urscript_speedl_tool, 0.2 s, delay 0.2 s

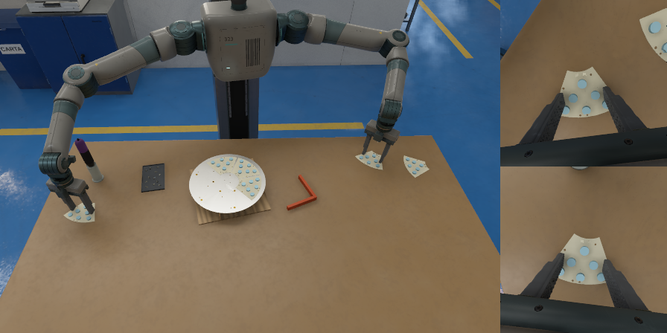R -663 1088 770, 0 100 0, 98 0 -21, 70. L 546 1088 1055, 0 100 0, 78 0 -63, 70. Base. Camera 1109, 0 74 67, 100 0 0

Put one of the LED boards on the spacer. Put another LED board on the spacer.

speedl(in_tool([-0.002, -0.004, 0.014, 0.00, 0.00, 0.00]), a=5) # right
rq_move(115) # right
speedl(in_tool([-0.001, 0.001, 0.008, 0.00, 0.00, 0.00]), a=5) # left
rq_move(115) # left
set_base([0.000, 0.000, 0.00])
